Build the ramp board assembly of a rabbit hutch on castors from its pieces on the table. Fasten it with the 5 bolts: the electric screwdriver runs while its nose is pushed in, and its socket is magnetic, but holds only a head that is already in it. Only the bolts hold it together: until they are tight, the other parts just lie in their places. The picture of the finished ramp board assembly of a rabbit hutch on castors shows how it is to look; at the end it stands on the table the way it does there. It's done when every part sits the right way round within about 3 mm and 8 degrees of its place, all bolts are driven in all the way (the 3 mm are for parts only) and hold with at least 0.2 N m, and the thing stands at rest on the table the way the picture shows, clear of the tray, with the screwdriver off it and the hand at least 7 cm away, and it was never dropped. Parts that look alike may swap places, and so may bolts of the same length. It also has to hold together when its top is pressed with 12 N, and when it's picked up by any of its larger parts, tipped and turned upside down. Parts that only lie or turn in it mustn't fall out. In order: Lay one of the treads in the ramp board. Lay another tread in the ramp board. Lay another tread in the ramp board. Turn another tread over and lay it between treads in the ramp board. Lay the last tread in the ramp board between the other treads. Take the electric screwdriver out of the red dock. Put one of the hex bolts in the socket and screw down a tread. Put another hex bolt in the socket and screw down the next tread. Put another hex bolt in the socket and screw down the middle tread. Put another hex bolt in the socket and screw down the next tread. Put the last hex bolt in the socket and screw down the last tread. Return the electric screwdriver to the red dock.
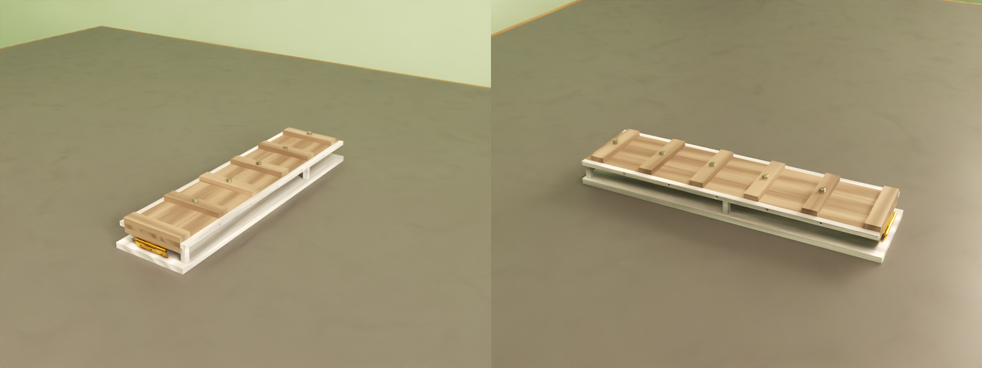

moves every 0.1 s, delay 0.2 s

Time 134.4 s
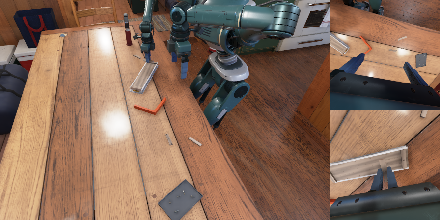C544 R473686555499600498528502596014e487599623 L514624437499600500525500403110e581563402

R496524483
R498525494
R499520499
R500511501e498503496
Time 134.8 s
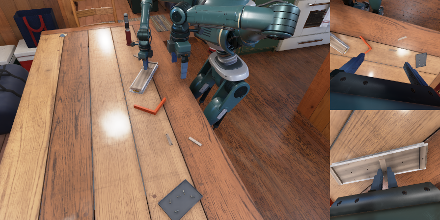C544 R471694544500600498528502596014e480602611 L514624437499600500525500403110e581563402

R501504501 Le500500500
hold
hold
hold
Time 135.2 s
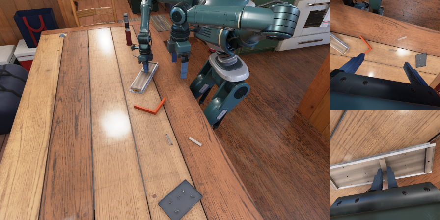C544 R470697544499600498528502596014e479604609 L514623437499600500525500403110e581563403

hold
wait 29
R499501500
R498502500
R498503500501500501500
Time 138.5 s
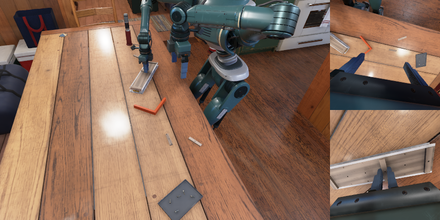C544 R470698544499600498528502596014e479604608 L514624437499600500525500403110e581563402

R499503500
R500503500500500500500
hold
hold
